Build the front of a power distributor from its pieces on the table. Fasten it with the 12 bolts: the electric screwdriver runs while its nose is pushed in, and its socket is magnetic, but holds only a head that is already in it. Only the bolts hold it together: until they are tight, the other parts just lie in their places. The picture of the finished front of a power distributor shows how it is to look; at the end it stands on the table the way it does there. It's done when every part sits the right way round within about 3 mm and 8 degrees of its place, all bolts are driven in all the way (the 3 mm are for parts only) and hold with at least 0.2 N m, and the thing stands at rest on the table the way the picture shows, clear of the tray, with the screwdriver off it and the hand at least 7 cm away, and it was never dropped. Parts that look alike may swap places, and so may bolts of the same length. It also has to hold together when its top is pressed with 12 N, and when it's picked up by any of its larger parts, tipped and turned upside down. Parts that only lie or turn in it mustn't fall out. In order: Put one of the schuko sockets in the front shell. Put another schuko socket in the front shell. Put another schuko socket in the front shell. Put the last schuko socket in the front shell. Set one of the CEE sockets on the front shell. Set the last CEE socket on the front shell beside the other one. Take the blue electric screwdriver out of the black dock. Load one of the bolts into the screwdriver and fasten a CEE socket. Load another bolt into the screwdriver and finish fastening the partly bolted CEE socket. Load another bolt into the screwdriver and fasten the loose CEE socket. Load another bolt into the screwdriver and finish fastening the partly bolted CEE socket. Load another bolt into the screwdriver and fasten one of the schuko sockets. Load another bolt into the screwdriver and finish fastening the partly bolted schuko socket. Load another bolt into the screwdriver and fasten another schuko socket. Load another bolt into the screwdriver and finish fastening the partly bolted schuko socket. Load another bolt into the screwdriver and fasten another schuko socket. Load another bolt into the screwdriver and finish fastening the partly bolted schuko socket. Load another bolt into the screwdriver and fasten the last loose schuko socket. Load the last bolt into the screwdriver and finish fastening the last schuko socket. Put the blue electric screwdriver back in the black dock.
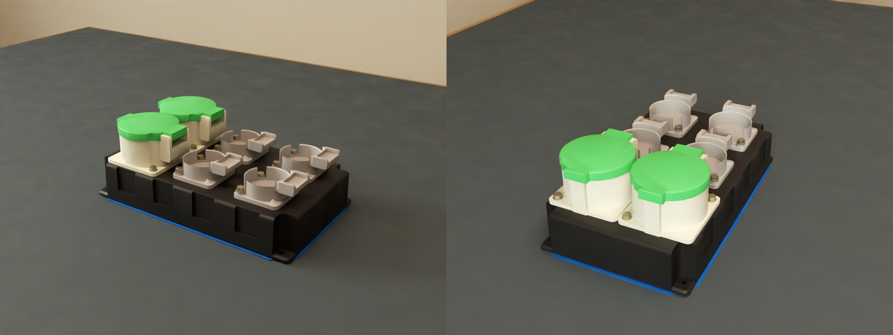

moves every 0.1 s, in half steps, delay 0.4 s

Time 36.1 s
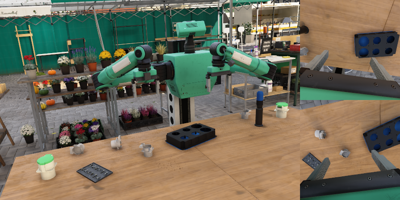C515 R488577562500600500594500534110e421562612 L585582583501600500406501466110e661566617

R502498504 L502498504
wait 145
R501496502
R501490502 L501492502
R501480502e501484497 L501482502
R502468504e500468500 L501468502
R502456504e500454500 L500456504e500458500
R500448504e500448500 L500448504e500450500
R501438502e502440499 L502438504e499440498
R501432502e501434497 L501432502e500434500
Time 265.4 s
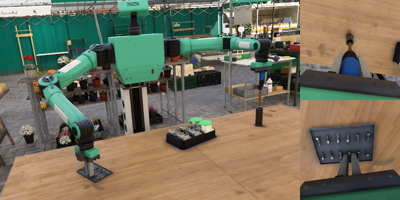C515 R422645492500600500581500441008e366556559 L651583607500600500406500466036e630528699

R498502501
R498506501
R498510501
R498510501
R498498501
hold
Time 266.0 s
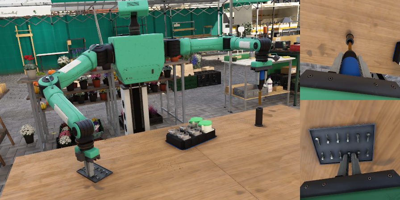C515 R422645492500600500581500441008e366556559 L651583607500600500406500466036e630528699

hold
hold
hold
hold
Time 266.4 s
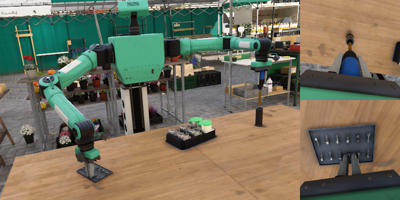C515 R423646492500600500581500441008e366557559 L651583608500600500406500466036e630528699

hold
R496500502500500500492
hold
hold
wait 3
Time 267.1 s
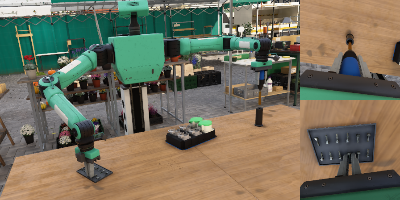C515 R422646492500600500581500441003e366557559 L651583607500600500406500466036e630528699

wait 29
R498496501 L494494501
R498482501 L479494495
R503466505501502497500 L461494487
R521458521503506489500 L434492475
R545458539506510478500 L412490469
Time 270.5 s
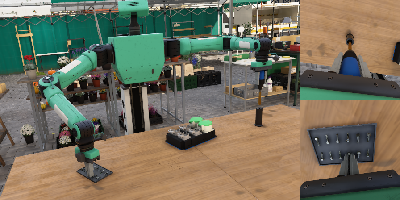C515 R422646492500600500581500441003e366557559 L651583607500600500406500466036e630528699

R569464558513516465500 L398490465
R584472570518522454500 L396490464
R592476575522526444500 L396490461
R595474577526528440500 L396490461e503496443
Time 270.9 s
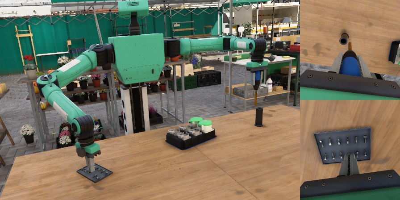C515 R425640495505600501579497439003e364555559 L641583603500600500406500466036e630528697

R598472578534528438500 L397490463
R599470576538526436500 L398490465
R597468577539524438500 L398492465
R592466575541522438500 L397490463e494498423
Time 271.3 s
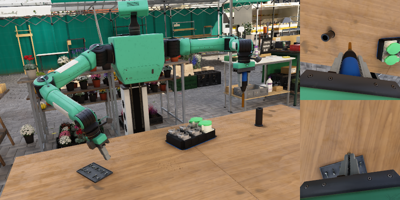C515 R443634509538592510564482426003e358557564 L620582595500600500406500466036e631529690

R590464576541518443500 L396490461
R586464573541516445500e516570530 L396490461
R584462573537512452500 L397490463
R576464568532508459500 L401490466e477494412
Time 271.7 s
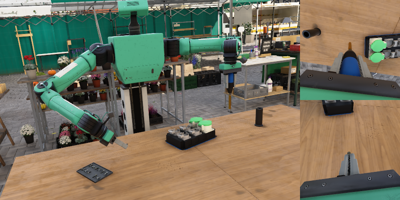C515 R463628524575563521541481411003e354565571 L599580588500600500406500466036e631529677

R555462550521504472500 L400490464
R529464527510502485500 L398490465
R509478511504500495500 L397490463
L397490463e456494408
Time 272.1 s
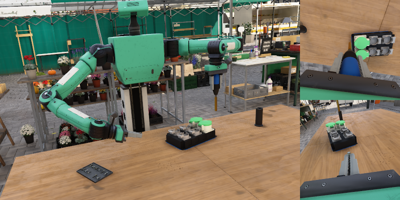C515 R481621539593526525527495404003e356578577 L578579579500600500406500466036e628529660

L397490463
R499498503 L400492464
L400492464
L400492464e433494416
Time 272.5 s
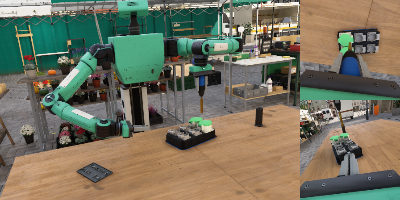C515 R486615544596515525525500403003e358584580 L557578571500600500406500466036e621528641

L397490463
L397490463
L397492463
R501498502 L398492465e415494433
